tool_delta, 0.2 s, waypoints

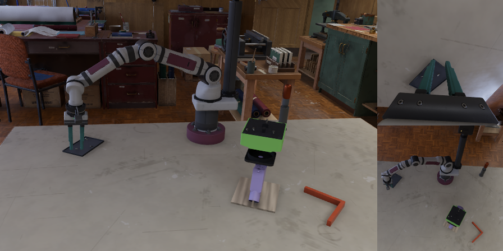R -406 621 1186, -9 100 4, -96 -8 -28, 26. Camera 674, 1 40 92, 100 -3 0

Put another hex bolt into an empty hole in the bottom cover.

R466506514505502527500
